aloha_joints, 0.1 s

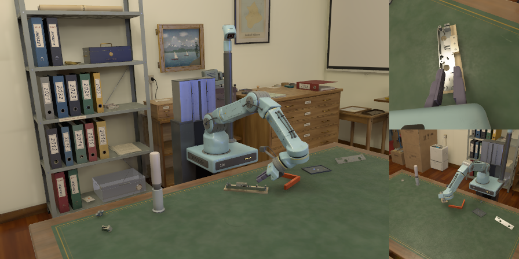R joints 1 61 -6 67 -67 109 -73, 602 -149 53, -56 -55 -62, -70 72 0, 17. Torso joints 430. Base. Camera 1629 -1066 608, -84 49 -24, 52 86 -4
[0.018, 1.071, -0.098, 1.174, -1.170, 1.900, -1.279, 0.24, 0.430, 0.000, 0.000, 0.000]

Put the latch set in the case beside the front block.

[0.015, 1.065, -0.102, 1.172, -1.172, 1.909, -1.289, 0.24, 0.430, 0.000, 0.000, 0.000]
